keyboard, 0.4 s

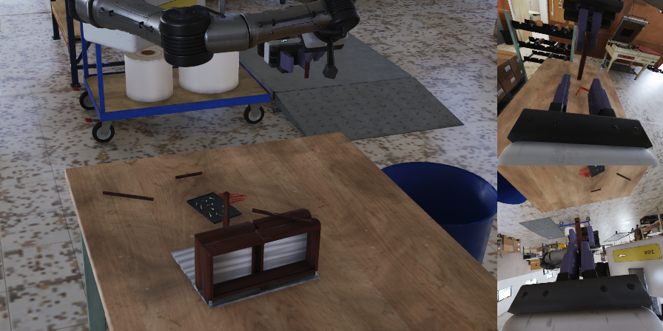R 158 590 1694, -23 74 63, -94 0 -35, 8. L 133 641 1761, 35 0 -94, -94 0 -35, 32. Base. Camera 1174, 1 46 89, 100 -2 0

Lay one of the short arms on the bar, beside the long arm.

R> x8 L> d6 s16
